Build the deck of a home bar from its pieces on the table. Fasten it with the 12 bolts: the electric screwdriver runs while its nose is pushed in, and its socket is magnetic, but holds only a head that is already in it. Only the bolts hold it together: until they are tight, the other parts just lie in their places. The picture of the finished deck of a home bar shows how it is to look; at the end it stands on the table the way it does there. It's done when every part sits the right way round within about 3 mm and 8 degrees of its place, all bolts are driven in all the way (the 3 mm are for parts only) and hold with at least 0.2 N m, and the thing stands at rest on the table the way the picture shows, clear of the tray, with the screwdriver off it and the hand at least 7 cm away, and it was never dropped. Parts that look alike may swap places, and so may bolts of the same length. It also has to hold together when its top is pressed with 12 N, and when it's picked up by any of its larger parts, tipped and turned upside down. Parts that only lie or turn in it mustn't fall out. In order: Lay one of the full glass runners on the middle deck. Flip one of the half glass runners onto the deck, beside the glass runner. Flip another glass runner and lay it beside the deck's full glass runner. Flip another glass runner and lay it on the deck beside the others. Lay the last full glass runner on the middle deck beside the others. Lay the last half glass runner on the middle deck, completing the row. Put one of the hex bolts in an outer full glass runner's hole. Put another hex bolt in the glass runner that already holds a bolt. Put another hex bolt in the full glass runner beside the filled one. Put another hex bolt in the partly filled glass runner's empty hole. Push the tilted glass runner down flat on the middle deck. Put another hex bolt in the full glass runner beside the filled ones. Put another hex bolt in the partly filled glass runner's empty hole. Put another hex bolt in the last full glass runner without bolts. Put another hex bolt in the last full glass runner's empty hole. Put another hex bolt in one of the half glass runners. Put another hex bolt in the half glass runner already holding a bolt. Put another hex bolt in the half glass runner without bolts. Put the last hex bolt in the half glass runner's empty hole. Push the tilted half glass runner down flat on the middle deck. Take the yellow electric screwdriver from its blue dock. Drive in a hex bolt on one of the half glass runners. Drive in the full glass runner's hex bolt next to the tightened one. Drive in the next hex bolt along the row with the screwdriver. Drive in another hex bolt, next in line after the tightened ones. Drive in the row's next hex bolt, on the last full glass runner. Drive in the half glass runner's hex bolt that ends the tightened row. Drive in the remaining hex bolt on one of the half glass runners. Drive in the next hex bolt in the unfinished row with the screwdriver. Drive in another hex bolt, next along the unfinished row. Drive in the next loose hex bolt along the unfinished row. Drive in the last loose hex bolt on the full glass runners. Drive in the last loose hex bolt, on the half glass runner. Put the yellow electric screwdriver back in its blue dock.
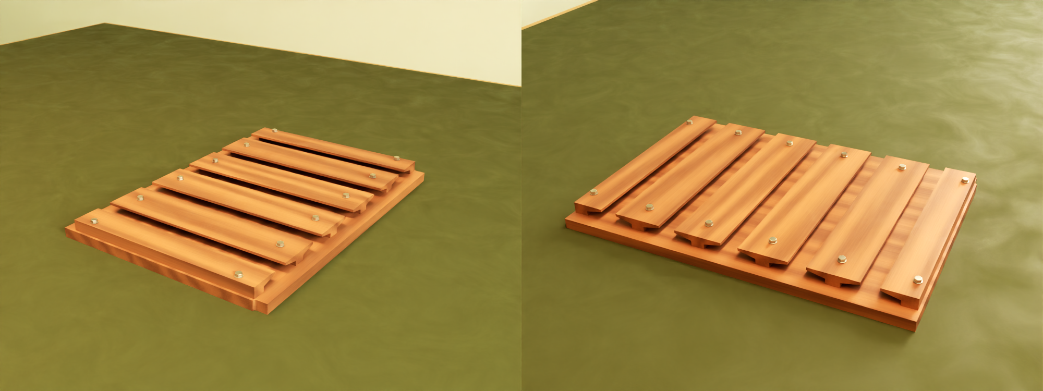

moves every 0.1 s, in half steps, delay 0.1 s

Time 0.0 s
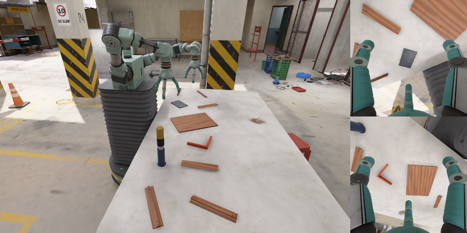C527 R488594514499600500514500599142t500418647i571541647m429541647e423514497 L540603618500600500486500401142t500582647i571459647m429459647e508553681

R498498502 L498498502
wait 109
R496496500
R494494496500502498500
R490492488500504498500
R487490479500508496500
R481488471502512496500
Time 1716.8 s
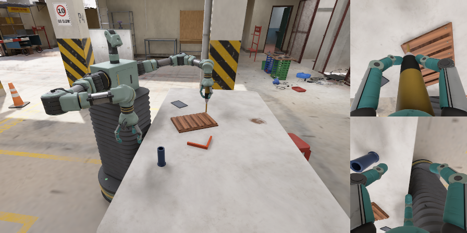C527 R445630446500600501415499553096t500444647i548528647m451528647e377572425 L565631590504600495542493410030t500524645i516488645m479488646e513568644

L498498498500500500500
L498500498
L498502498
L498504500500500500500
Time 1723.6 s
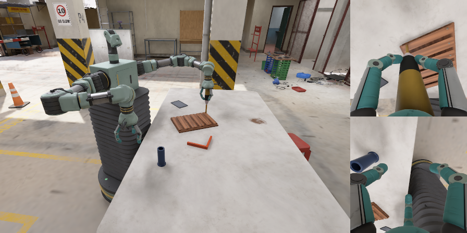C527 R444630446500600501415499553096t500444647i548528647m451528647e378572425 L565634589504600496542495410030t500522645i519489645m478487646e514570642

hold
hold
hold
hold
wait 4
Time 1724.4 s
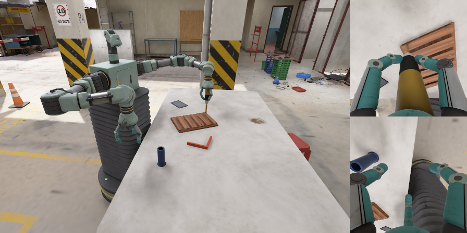C527 R444630446500600501415499553096t500444647i548528647m451528647e378572425 L565634589504600496542495409030t500522645i519489645m478487646e514570642

L498518504
L492512498504500496500
L486506487508500490500
L477502479515500483500
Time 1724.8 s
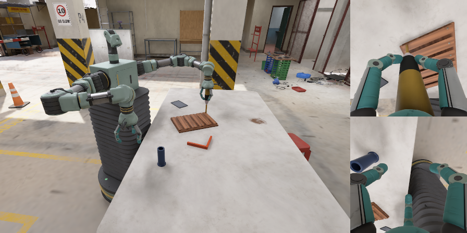C527 R445630446500600501415499553096t500444647i548528647m451528647e378572425 L565634588504600497542495409030t500522645i519489645m478487646e514570642

L469502473521500479500
L463502467527500473500
L459504464529500471500
L459508464529500469500
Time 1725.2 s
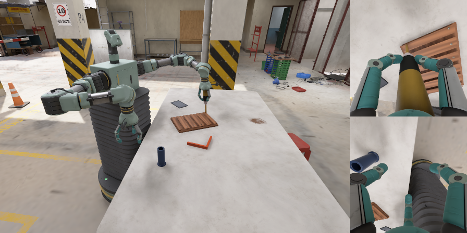C527 R445630446500600501415499553096t500444647i548528647m451528647e377572425 L561634584515598509542501409030t500522645i519489645m479487646e515568640

L459510466527502469500
L463512471525502473500
L467510473521500477500
L475504479515500483500
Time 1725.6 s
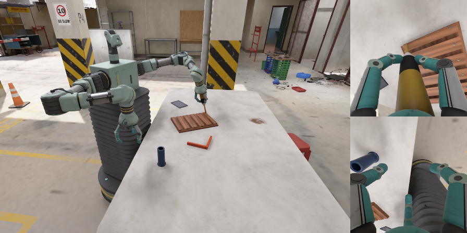C527 R445630446500600501415499553096t500444647i548528647m451528647e377572425 L556635579530593523542508410030t500522645i519489645m479487646e516565633

L483496485
L490488492
L494480498498500502500m539524468
L500472506492500508500
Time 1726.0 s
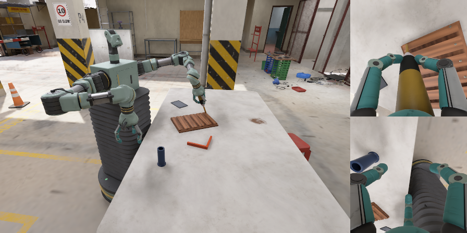C527 R445630446499600501415499553096t500444647i548528647m451528647e377572425 L554636577535589528543511410030t500523645i519489645m479487646e517563627

L502466510485500513500
L499462518479500517500
L493462524475500523500i463520470
L485466527471500527500
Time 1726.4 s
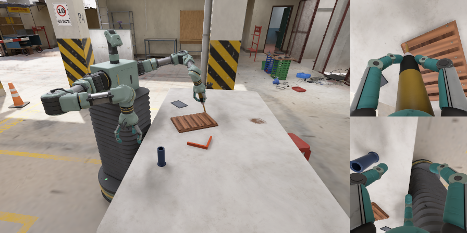C527 R445630446500600501415499553096t500444647i548528647m451528647e377572425 L554632578529593521542507410030t500523645i519489645m479487646e516562631

L477468531467502531500
L475474531465502531500
L477480529467500531500
L481486523473500525500
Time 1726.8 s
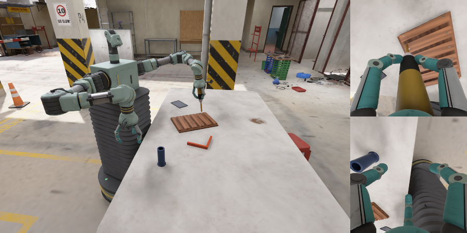C527 R445630446500600501415499553096t500444647i548528647m451528647e377572425 L551628582515599505541499409030t500523645i519489645m479487646e513564642

L485492517479500519500
L490494512
hold
hold
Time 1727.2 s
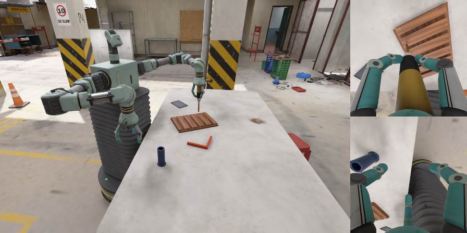C527 R445630446499600501415499553096t500444647i548528647m451528647e377572425 L548627585505600494542493409030t500523645i519489645m479487646e511567649

Lm539524468
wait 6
L506498506496500502500
L517504515490500502500
L521510523486500503500
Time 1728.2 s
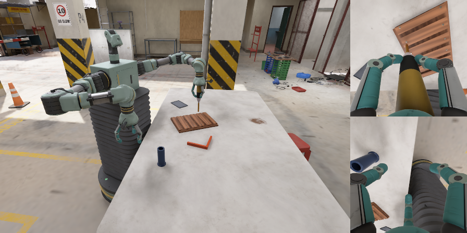C527 R445630446499600501415499553096t500444647i548528647m451528647e377572425 L548627585504600494542493409030t500523645i519489645m479487646e511567650

L515512525486500501500
L507510518488500502500
L500506510
L498502504m539525468
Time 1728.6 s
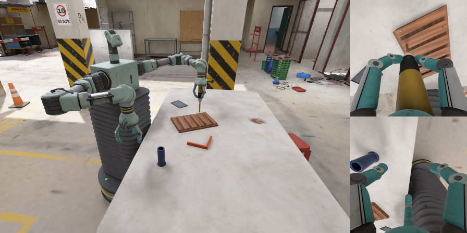C527 R445630446499600501415499553096t500444647i548528647m451528647e377572425 L551630588503599486542486410030t500523645i519489645m479487646e509570654

hold
hold
hold
hold
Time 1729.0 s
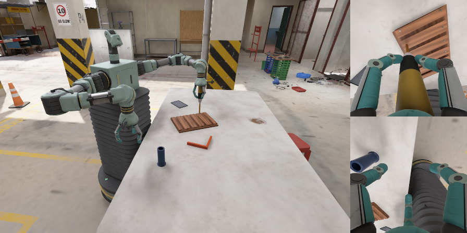C527 R445630446499600501415499553096t500444647i548528647m451528647e377572425 L551630588502599485542486410030t500523645i519489645m479487646e509571655

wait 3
L496496502
L496498502
L496500502
hold
L498498500
hold
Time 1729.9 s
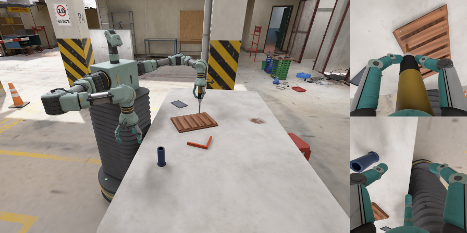C527 R445630446499600501415499553096t500444647i548528647m451528647e377572425 L551631588503599485542485410030t500523645i519489645m479487646e509571655

L498498498
hold
L498498496
L498498496i463519470
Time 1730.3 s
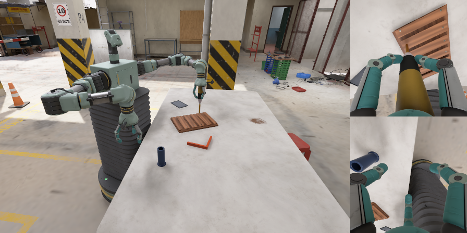C527 R445630446500600501415499553096t500444647i548528647m451528647e377572425 L551631588503599485542485410030t500523645i519489645m479487646e509571655

L496498494
hold
L496496494502500498500i463520470
L496498494504500498500
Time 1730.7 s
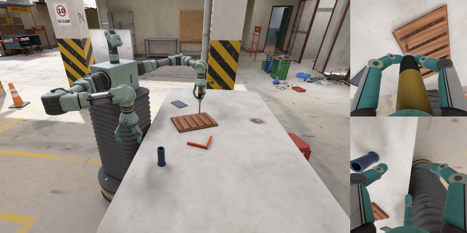C527 R445630446499600501415499553096t500444647i548528647m451528647e377572425 L551631587503599486542486410030t500522645i519489645m479487646e509571654

L496500494506500500500
L498502492506500500500
L498502492508500500500
L498504492508500500500
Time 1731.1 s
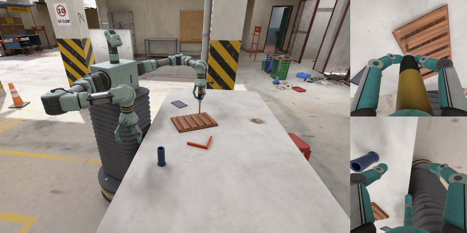C527 R445630446500600501415499553096t500444647i548528647m451528647e377572425 L551631586503599489542488410030t500522645i519489645m479487646e510570652

L498504492508500500500
L498504494506500500500
L498504496
L498504500
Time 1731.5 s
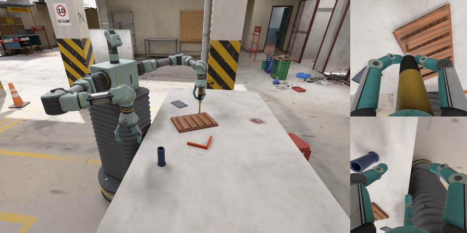C527 R445630446500600501415499553096t500444647i548528647m451528647e377572425 L551632585503600493542492410030t500522645i519489645m479487646e511569649

L500506502
hold
L498508504
L498508504
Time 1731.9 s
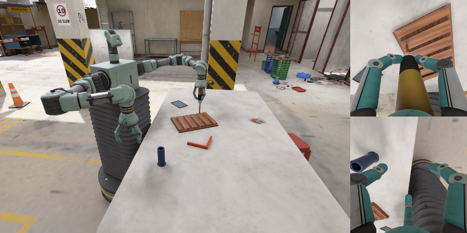C527 R445630446500600501415499553096t500444647i548528647m451528647e377572425 L551632585503600494542493409030t500523645i519489645m479487646e512569648

L498510504
L498510504
L498510504
L498510502
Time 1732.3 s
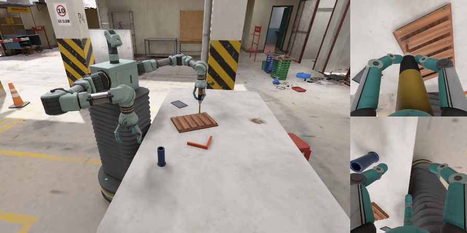C527 R445630446500600501415499553096t500444647i548528647m451528647e377572425 L551633585503600494542493409030t500523645i519489645m479487646e512570648

hold
hold
hold
hold
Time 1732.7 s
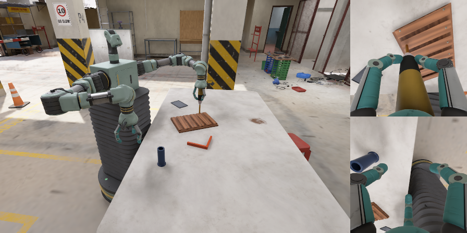C527 R445630446500600501415499553096t500444647i548528647m451528647e377572425 L551633585503600494542493409030t500522645i519489645m479487646e512570648

hold
hold
hold
hold
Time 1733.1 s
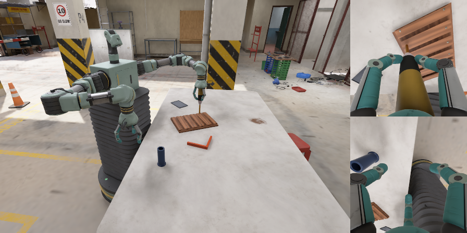C527 R445630446500600501415499553096t500444647i548528647m451528647e377572425 L551633585503600494542493409030t500523645i519489645m479487646e512570648

Lm538525468
hold
hold
hold
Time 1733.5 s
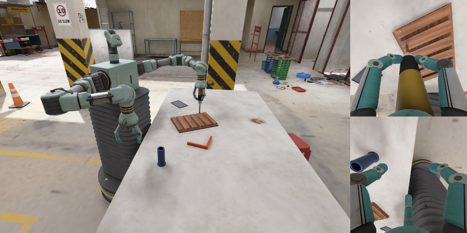C527 R445630446500600501415499553096t500444647i548528647m451528647e377572425 L551633585503600494542493409030t500523645i519489645m478487646e512570648

hold
L498510502
L498514502
L500516502
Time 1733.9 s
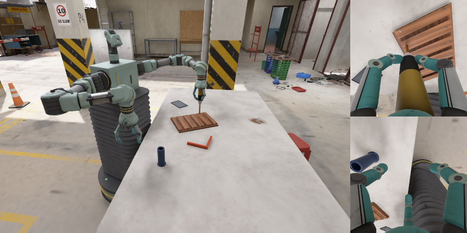C527 R445630446500600501415499553096t500444647i548528647m451528647e377572425 L551633585503600494542493409030t500523645i519489645m478487646e512570648

L500520502
L500520502
L498522502
Li464521470m540523468
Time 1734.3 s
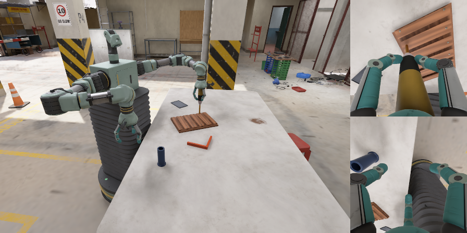C527 R444630446500600501415499553096t500444647i548528647m451528647e377572425 L551633585503600494542493409030t500522645i519489645m478487646e512570648

hold
hold
hold
L498522506
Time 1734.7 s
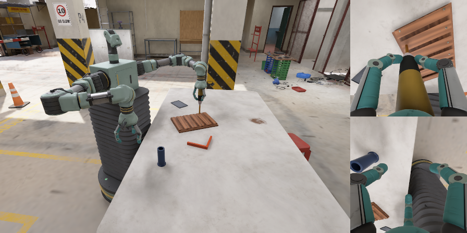C527 R444630446500600501415499553096t500444647i548528647m451528647e378572425 L551633584503600494542493409030t500522645i519489645m479486646e512570648

hold
hold
hold
hold
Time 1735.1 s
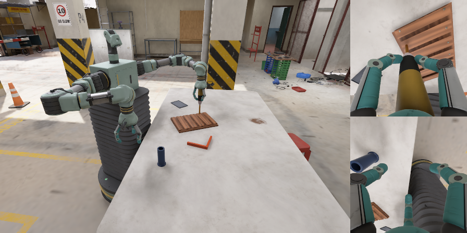C527 R444630446500600501415499553096t500444647i548528647m451528647e378572425 L551634585503600494542493409030t500522645i519489645m479486646e512570648

hold
hold
hold
L500520504
